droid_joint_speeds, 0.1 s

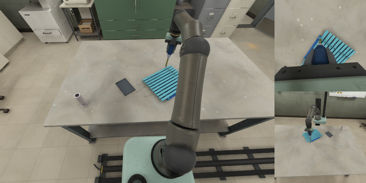R joints 14 51 9 48 -7 81 11, 712 -114 186, 1 1 -100, -30 -96 -1, 34. Torso joints 430. Base. Camera 5 149 670, 57 -1 -82, -2 -100 0

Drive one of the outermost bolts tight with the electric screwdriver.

[0.01, 0.07, -0.01, -0.21, 0.00, 0.14, -0.04, 0.79, 0.000, 0.000, 0.000, 0.00]
